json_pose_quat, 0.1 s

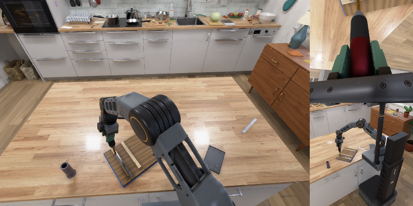R 472 361 206, -14 22 -97, -83 -56 -1, 35. Base. Camera 23 161 829, 73 -5 -68, -7 -100 0
{"arm": {"position": [0.472, 0.361, 0.206], "rotation": [0.063, -0.877, 0.462, 0.113], "gripper": 0.035}, "base": [0.000, 0.000, 0.000]}

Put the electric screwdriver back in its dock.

{"arm": {"rotation": [0.061, -0.877, 0.463, 0.115], "gripper": 0.000}}
